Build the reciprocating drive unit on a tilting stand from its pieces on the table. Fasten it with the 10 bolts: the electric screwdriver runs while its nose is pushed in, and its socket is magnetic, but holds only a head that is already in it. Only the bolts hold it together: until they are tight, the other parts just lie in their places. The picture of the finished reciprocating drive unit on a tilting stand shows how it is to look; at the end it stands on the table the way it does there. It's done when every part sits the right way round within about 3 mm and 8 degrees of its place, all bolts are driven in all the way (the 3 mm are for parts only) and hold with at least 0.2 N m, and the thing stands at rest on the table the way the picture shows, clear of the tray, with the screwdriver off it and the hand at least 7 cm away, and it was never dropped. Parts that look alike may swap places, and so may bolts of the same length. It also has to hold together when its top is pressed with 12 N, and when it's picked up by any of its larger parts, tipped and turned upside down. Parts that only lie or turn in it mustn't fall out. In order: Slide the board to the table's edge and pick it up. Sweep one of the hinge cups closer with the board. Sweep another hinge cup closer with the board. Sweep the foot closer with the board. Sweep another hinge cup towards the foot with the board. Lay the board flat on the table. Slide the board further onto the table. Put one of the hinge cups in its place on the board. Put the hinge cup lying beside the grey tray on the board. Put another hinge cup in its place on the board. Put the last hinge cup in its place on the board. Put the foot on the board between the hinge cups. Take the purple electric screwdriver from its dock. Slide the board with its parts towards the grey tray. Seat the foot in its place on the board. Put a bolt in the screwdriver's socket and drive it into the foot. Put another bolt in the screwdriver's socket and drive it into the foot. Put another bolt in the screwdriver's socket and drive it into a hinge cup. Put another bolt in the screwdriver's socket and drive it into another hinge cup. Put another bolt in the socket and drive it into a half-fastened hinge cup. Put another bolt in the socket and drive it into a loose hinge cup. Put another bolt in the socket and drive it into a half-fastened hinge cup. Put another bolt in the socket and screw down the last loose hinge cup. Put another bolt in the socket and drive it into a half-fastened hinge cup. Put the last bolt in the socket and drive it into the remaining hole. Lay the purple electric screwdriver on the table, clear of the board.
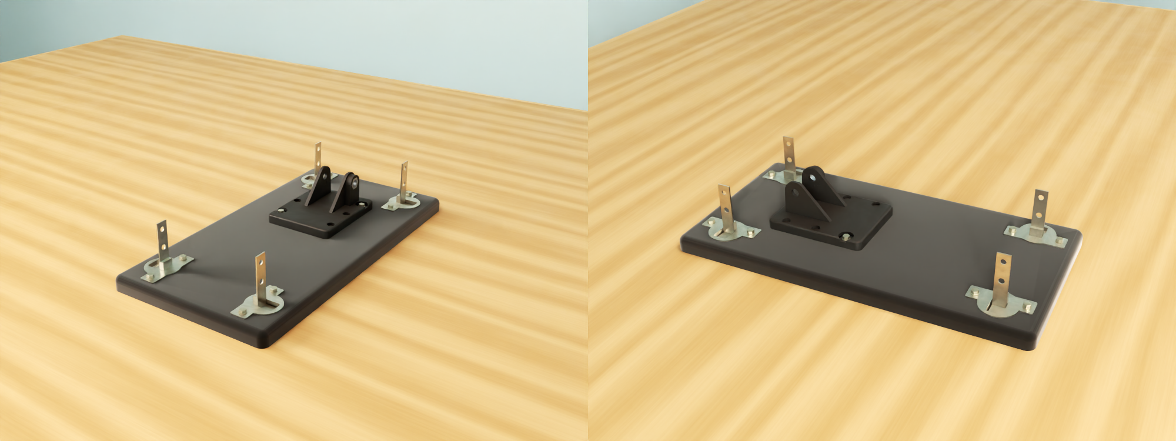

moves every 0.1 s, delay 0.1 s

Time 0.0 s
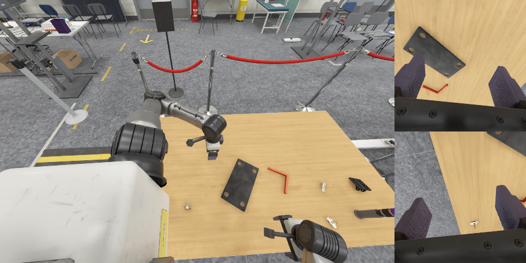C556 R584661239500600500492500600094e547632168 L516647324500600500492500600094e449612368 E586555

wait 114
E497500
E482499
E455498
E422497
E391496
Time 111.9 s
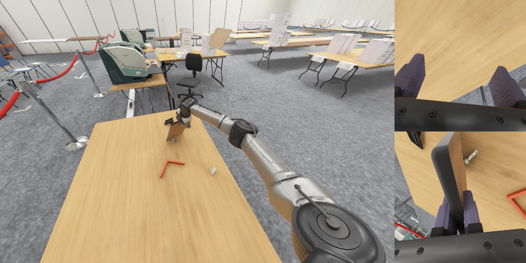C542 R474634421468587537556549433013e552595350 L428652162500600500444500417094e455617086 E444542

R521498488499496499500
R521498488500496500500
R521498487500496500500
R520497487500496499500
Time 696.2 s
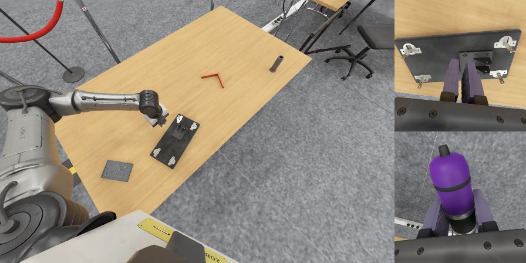C569 R646632172500600499481499402036e615515197 L451655323500600500569500572011e374586304 E523568

L510507502500480500535
L513508502500474500500e512506507
L514508502500470500500
L515508503500469500500
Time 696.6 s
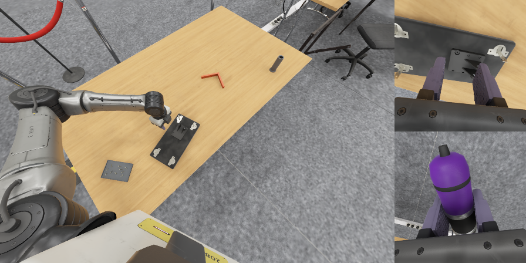C569 R646632172500600499481499402036e615515197 L455658323500600500542500591047e378589306 E523568

L515510502500470500500
L515510502500470499500
L515510501501469499500
L514510501500469500500
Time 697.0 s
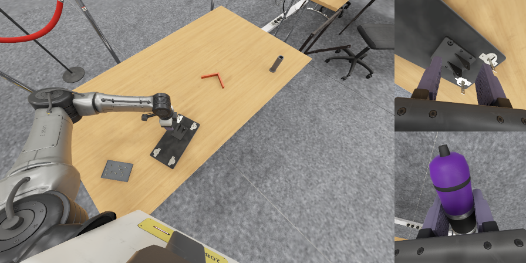C569 R647632172500600499481499402036e615515197 L461662324500600500497500600051e384594308 E523568

L515510501500470500500e514510505
L515509503500470500500
L515508504500469500500
L514509503500469500500
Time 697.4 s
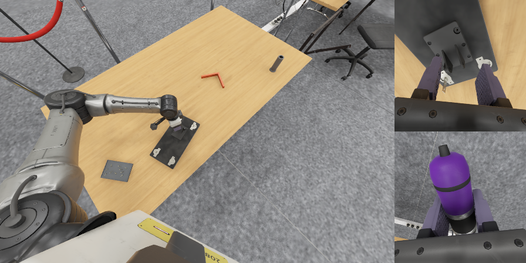C568 R649630170500600499481499402036e617513195 L469664321500600500452500588051e391597306 E523568

L513509502500470500500
L512508501500473500500
L510506502501478500500
L507504501501485500500
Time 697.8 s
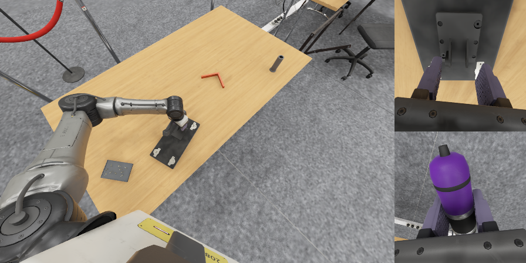C569 R646632172500600499481499402036e615515197 L473669325500600500420500560051e395604310 E523568

L505502501500490499500
hold
L501501500500499500500
hold
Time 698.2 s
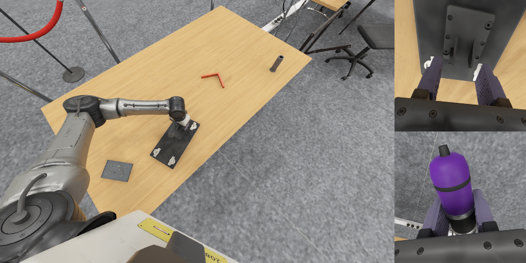C569 R646632172500600499481499402036e615515197 L474670326501600500413500550051e397606310 E523568

hold
hold
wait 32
L500502500
L500506500
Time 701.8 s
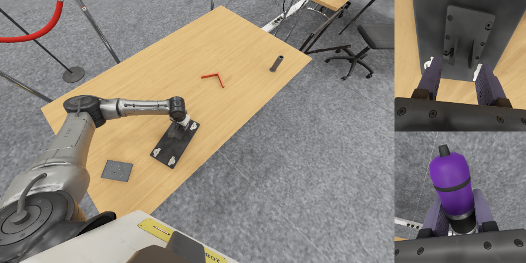C569 R646632172500600499481499402036e615515197 L474671326500600500413500550051e397606310 E523568

L500511500
L501515501499500501500e505503500
L501515501
L502513501
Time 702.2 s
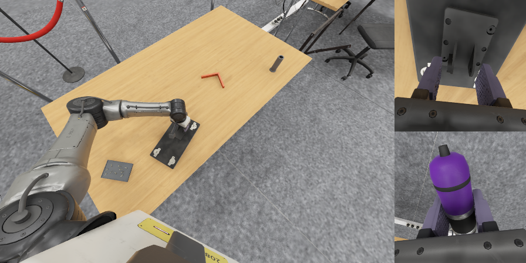C569 R647632172500600499481499402036e615514197 L474676326499600499413500550051e399608310 E523568

L501511500
L500506499
L500502500
hold
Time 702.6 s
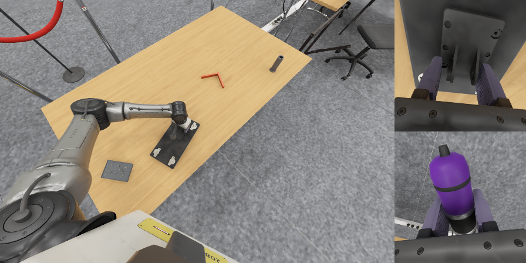C569 R646632172500600499481499402036e615515197 L474680326499600499413500550051e399609309 E523568

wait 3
L500500500500500500460
L500501500500500500460
L500501500500500500460
hold
hold
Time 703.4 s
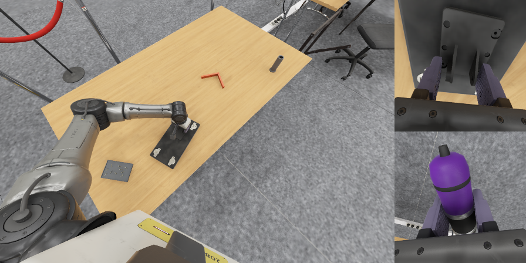C569 R646632172500600499481499402036e615515197 L474680326499600499413500550044e399610309 E523568

L500499500500500500460
L500500500500500500490
L501500500500500500490
L501500500500500500490
hold
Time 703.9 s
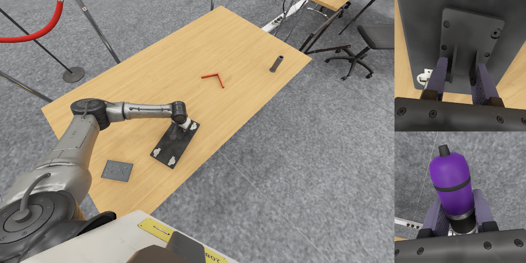C569 R646632172500600499481499402036e615515197 L474680326499600499413500550037e399610309 E523568

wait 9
L500499500
L501497499
L501495500
L500495500
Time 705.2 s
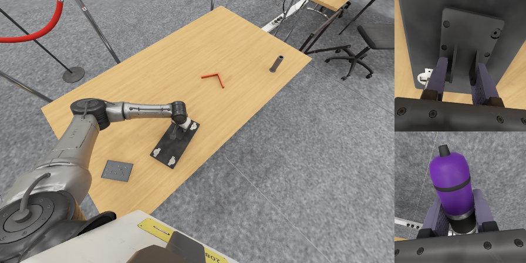C569 R646632172500600499481499402036e615515197 L475679326499600500413500550037e399609310 E523568

L499497500
hold
hold
hold
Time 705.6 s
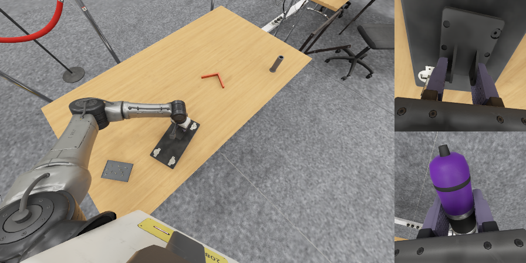C569 R647632172500600499481499402036e615515197 L474678326499600499413500550037e399609310 E523568

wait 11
L501501500
L502503500500499499500
L502504500
L501504500
hold
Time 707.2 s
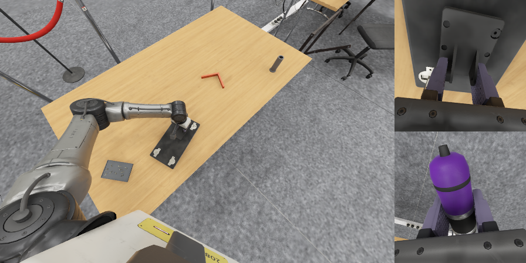C569 R646632172500600499481499402036e615515197 L475679326500600499413500549037e399609309 E523568

L500501500
hold
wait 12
L501501500
L501501499
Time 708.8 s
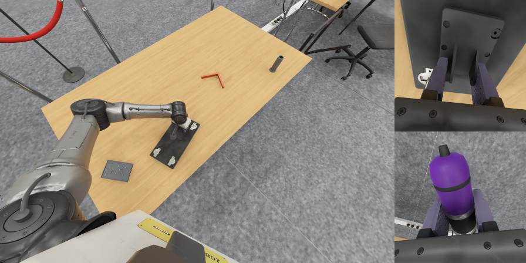C569 R646632172500600499481499402036e615515197 L475680326500600500413500549037e399610309 E523568

hold
hold
L500501499
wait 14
L500501500500500500515
hold
hold
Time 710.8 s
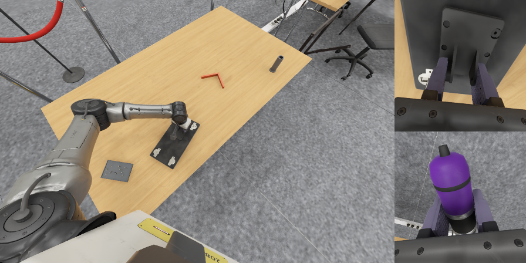C569 R646632172500600499481499402036e615515197 L475680326499600499413500549037e399610309 E523568

hold
hold
hold
hold
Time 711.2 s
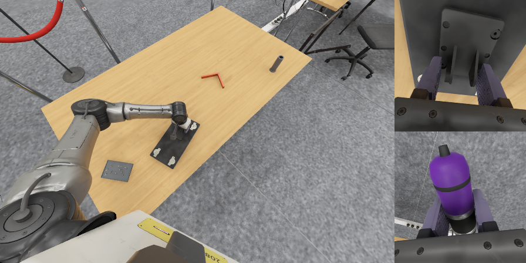C569 R646632172500600499481499402036e615515197 L475680326500600499413500549052e399610309 E523568

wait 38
L501499500
L501497500
L500492500
L499485500
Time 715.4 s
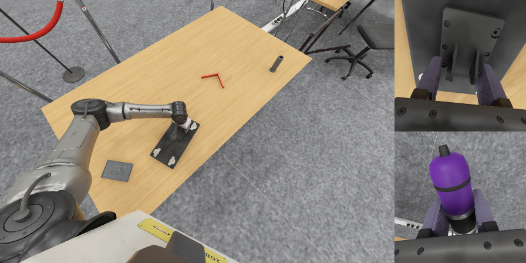C569 R647632172500600499481499402036e615515197 L475679326500600499413500549052e399610309 E523568

L500477500
L501470500
L502466500
L501468499e496484506
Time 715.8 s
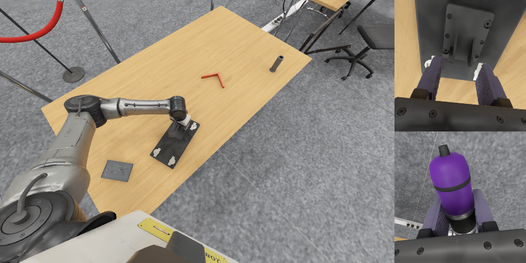C569 R647632172500600499481499402036e615515197 L475668326500600500413500549052e397606310 E523568

L501474499
L501482500
L501490500
hold
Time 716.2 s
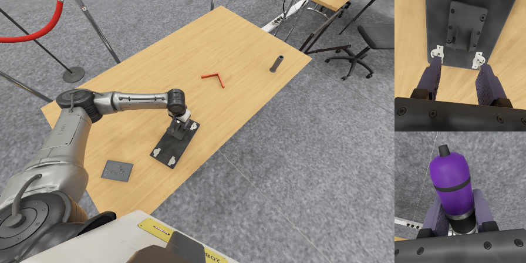C569 R646632172500600499481499402036e615515197 L475658325500600499413500549052e396600312 E523568

L500499500
hold
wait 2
B500500503
B500500513
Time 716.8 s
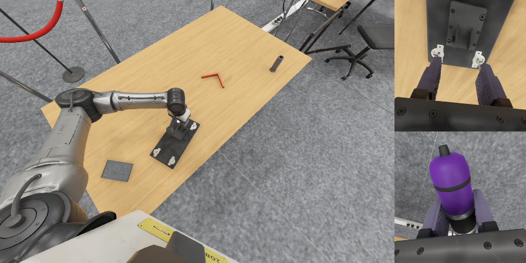C569 R647632172500600499481499402036e615515197 L475657325500600499413500549052e396600312 E523568

B500500528
B500500543
B500500555
B500500564
